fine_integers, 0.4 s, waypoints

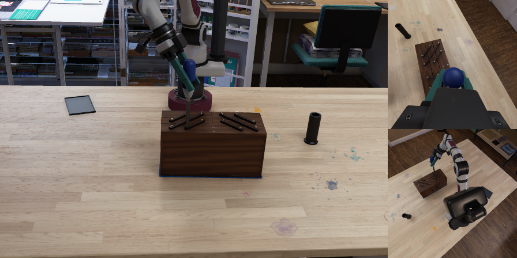R 475 -40 297, 25 52 -82, 90 -43 0, 35. Camera 1669 -161 808, -87 9 -48, 8 100 4
47535,-4048,29651,-23073,-14507,-7308,3482

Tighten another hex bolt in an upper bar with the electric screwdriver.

47488,-3970,29012,-23080,-14512,-7283,2482
